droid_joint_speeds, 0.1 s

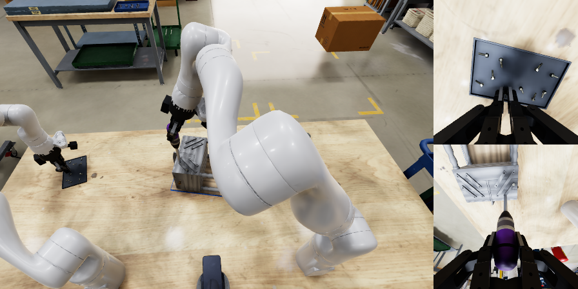R joints 94 37 85 88 -58 80 -112, 392 98 316, 9 36 -93, -97 26 0, 33. L joints -60 56 -45 93 48 52 56, 478 613 28, 0 0 -100, -86 -51 0, 6. Camera -84 -5 821, 63 -4 -77, -7 -100 0

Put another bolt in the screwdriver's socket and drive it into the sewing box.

[0.01, 0.02, -0.01, -0.01, -0.01, -0.01, -0.03, 0.74, -0.01, 0.02, -0.07, -0.04, 0.03, 0.07, 0.24, 0.93]
